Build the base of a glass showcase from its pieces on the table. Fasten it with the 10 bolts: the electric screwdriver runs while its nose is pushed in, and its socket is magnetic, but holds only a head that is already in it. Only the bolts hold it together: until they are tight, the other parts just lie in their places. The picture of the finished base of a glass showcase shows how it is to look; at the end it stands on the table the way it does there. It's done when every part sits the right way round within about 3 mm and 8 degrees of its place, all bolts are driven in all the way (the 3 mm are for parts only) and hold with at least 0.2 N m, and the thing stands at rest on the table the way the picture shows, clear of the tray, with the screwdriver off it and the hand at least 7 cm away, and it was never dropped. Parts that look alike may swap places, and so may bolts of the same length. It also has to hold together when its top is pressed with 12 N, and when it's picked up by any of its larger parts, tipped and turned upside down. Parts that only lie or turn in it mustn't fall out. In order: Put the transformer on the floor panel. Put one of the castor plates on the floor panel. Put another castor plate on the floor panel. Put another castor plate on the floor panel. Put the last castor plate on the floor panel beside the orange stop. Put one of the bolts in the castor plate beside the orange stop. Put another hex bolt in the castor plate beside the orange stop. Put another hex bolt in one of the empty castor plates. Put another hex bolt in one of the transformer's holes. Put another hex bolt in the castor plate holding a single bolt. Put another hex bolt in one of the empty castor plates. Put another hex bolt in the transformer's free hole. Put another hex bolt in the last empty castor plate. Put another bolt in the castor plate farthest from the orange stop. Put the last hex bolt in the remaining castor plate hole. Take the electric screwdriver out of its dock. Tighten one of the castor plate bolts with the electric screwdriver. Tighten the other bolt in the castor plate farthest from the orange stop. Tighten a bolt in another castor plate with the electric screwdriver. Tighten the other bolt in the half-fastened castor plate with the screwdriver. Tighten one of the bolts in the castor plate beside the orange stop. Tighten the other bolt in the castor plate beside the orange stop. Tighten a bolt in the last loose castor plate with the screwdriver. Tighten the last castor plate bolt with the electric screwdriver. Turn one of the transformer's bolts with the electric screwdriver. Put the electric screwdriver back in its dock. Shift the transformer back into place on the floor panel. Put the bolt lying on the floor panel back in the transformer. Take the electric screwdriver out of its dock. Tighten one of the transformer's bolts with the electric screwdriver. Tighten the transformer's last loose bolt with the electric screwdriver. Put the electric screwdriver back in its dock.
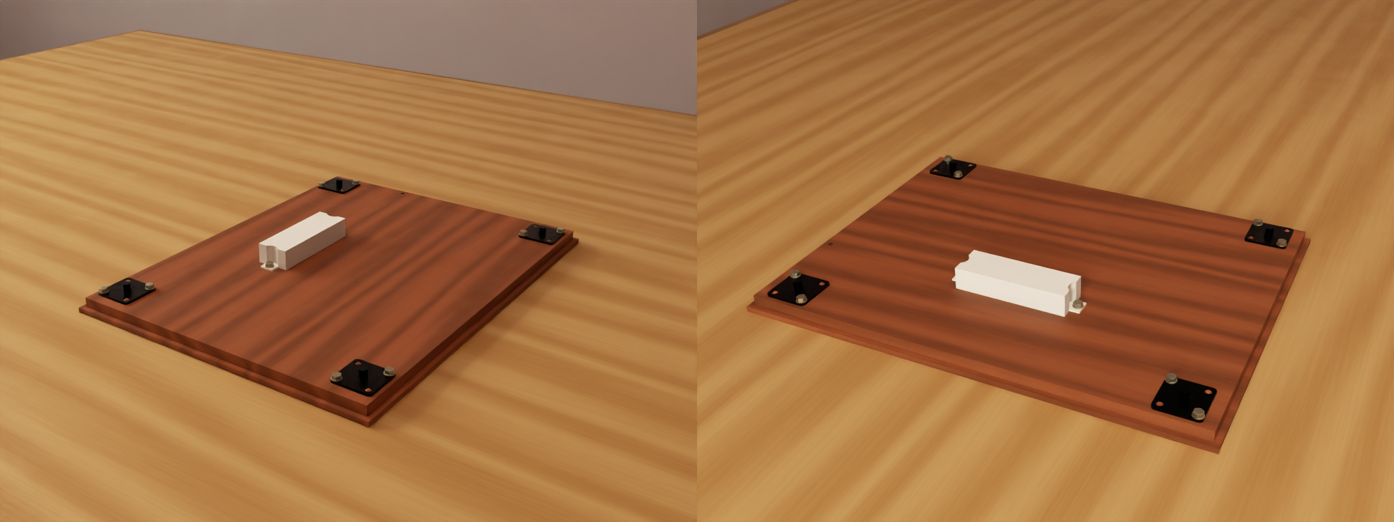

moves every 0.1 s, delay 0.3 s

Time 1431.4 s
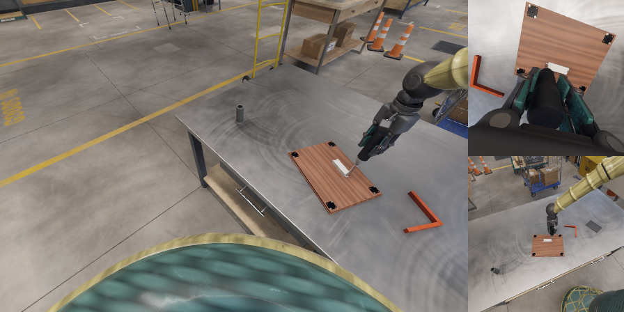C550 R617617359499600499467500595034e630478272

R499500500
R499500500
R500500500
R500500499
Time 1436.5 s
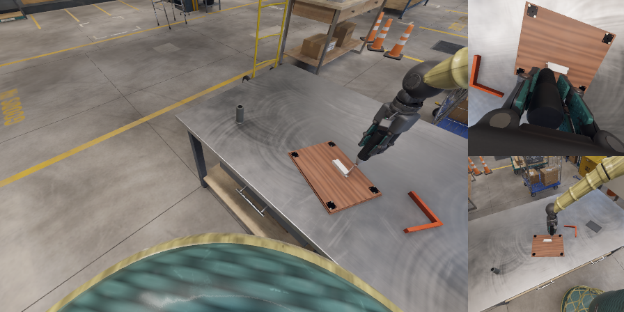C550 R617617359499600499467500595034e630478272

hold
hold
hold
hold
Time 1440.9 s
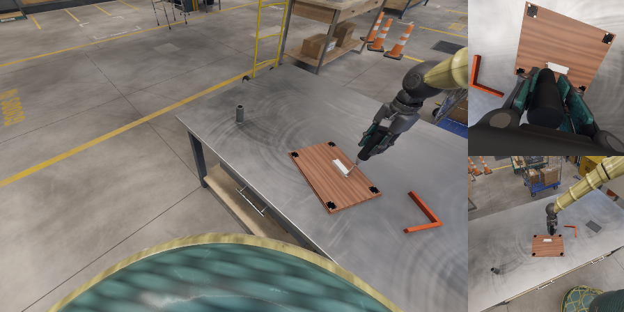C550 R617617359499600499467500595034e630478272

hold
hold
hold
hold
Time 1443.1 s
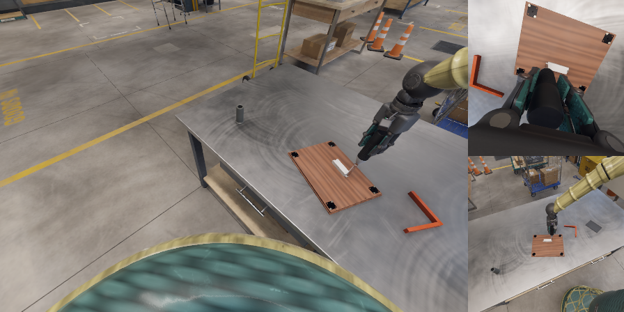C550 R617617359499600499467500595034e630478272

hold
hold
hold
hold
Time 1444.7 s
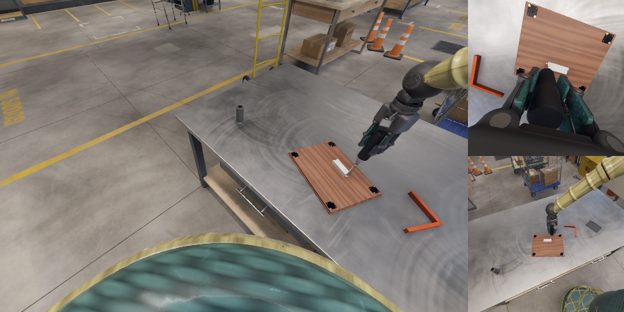C550 R617617359499600499467500595034e630478272

hold
hold
hold
hold
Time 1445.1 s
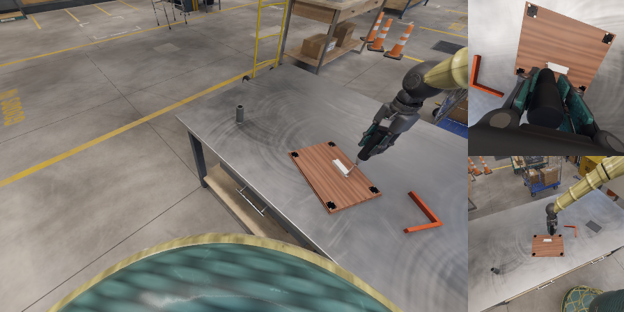C550 R617617359499600499467500595034e630478272

hold
hold
hold
hold
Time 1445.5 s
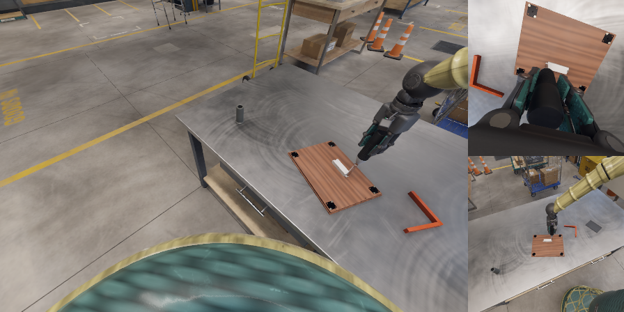C550 R617617359499600499467500595034e630478272

hold
hold
hold
hold
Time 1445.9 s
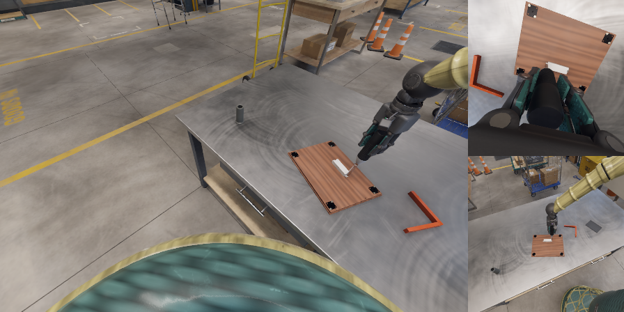C550 R617617359499600499467500595034e630478272

hold
hold
hold
hold
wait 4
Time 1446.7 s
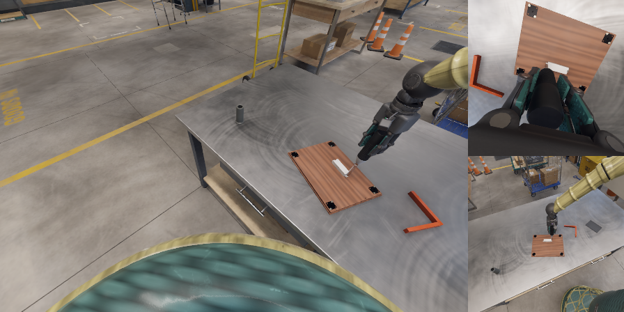C550 R617617359499600499467500595034e630478272

hold
hold
hold
hold
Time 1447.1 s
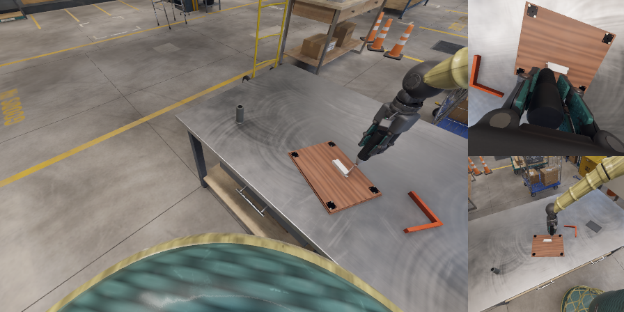C550 R617617359499600499467500595034e630478272

hold
hold
hold
hold
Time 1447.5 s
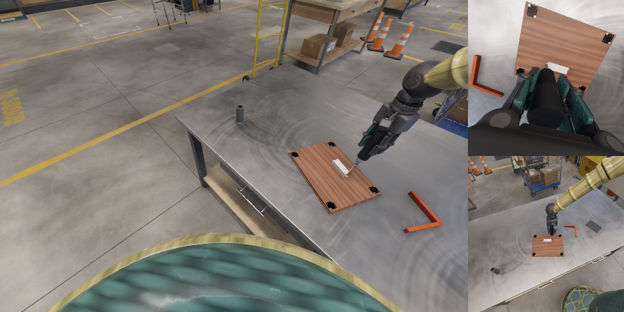C550 R617617359499600499467500595034e630478272

hold
hold
hold
hold
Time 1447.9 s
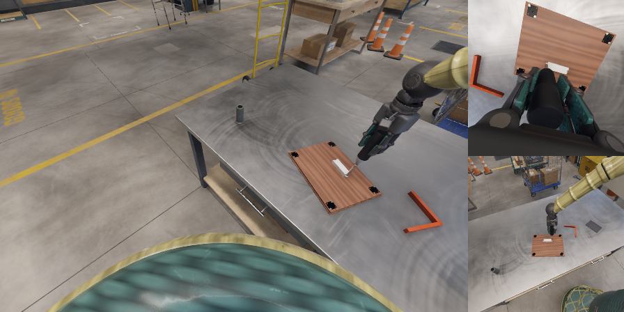C550 R617617359499600499467500595034e631478272

hold
hold
hold
hold
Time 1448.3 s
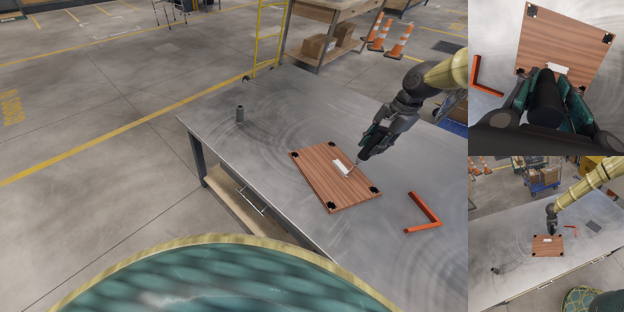C550 R617617359499600499467500595034e630478272

hold
hold
hold
hold
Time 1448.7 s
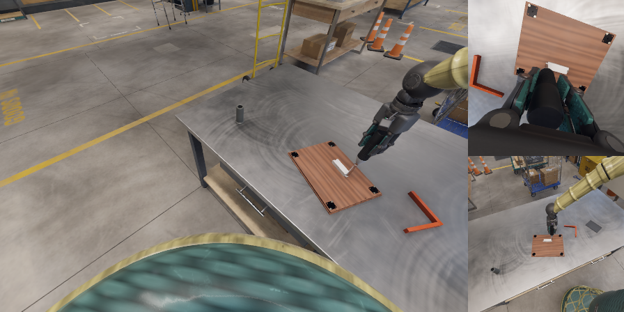C550 R617617359499600499467500595034e630478272

hold
hold
hold
hold
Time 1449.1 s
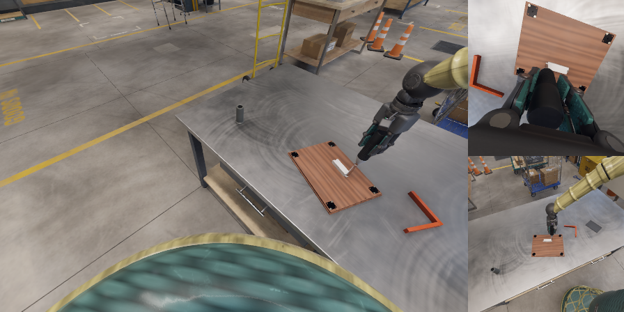C550 R617617359499600499467500595034e630478272

hold
hold
hold
hold
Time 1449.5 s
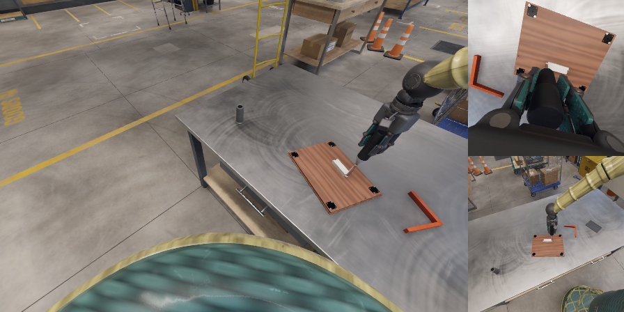C550 R617617359499600499467500595034e630478272

hold
hold
hold
hold
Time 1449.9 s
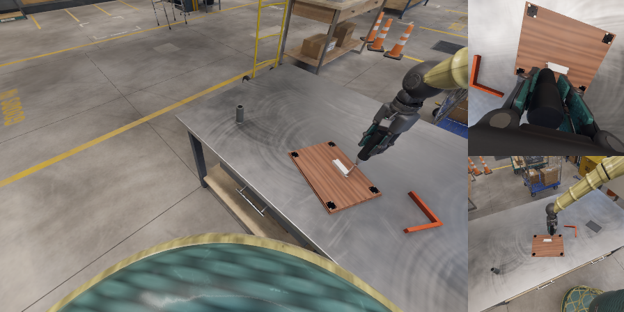C550 R617617359499600499467500595034e630478272

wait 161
R499498500
hold
R499500500
R499501500
R499501500
R499500500
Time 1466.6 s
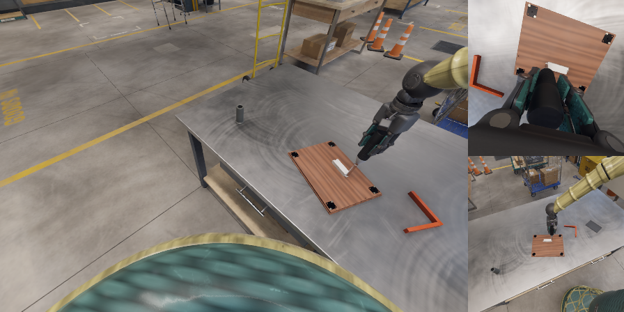C550 R617617359499600499467500595034e630478272

R500500500
R500500500
R499500500
hold
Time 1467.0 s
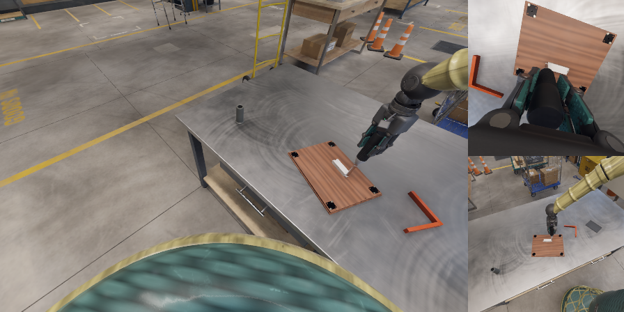C550 R617618359499600499467500595034e630478273

R499500499
R500500498
R500500498
R499500498
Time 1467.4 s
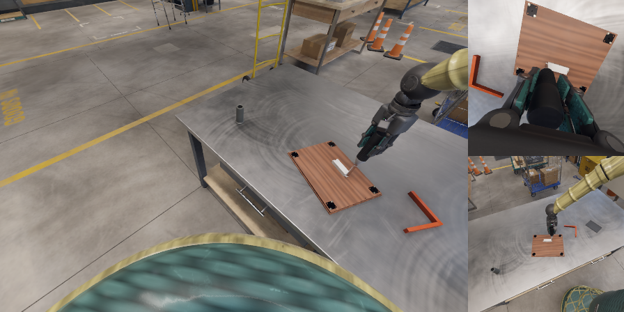C550 R617618359500600499467501595034e630478273

hold
hold
hold
hold
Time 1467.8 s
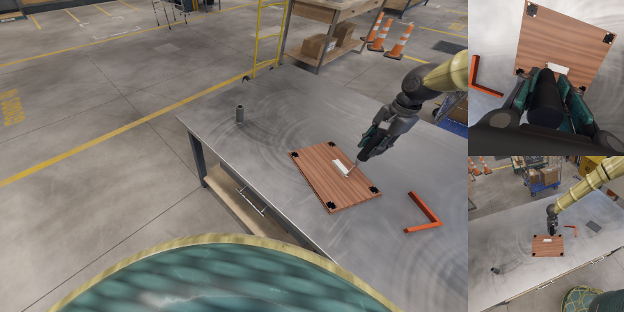C550 R617618359500600501467499595034e630478272

hold
R499500500
hold
R499500501
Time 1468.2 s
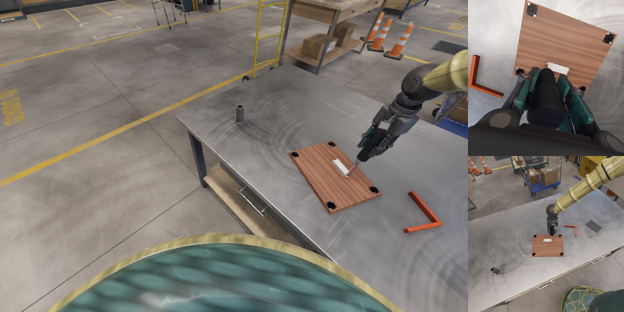C550 R617618359500600501467499595034e630478272

hold
hold
hold
hold
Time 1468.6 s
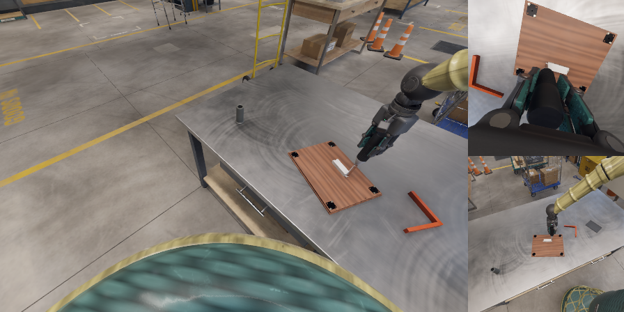C550 R617618359500600500467500595034e630478273

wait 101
R499500499
R498500499
hold
hold
R498500499
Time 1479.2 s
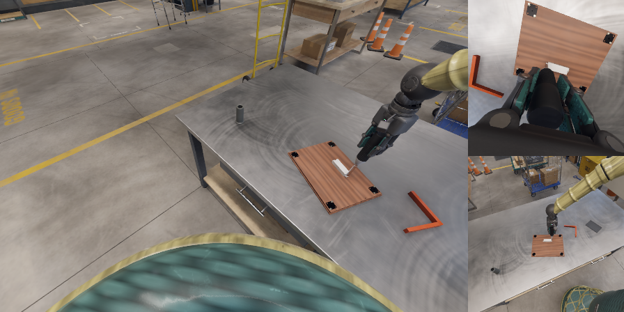C550 R617618359500600500467500595034e630478273

hold
hold
R500501500500500501500
hold
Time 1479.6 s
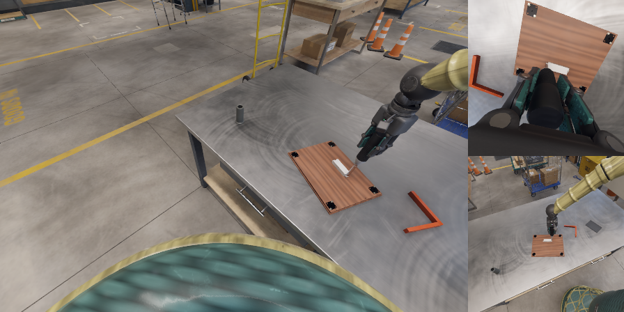C550 R617618359500600500467500595034e629477273

R499500500
hold
hold
hold
